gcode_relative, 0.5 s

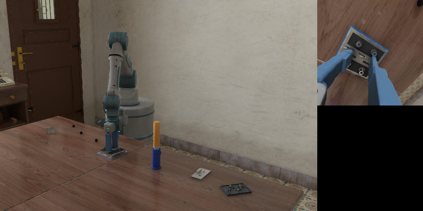R 462 283 794, -7 -2 -100, -98 -21 7, 46. Base. Camera 1737 1486 1505, -78 -56 -27, -59 81 1

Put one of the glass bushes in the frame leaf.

G91 G1 X0.0 Y0.0 Z38.0 A0.0 B0.0 C-0.4 S46.1
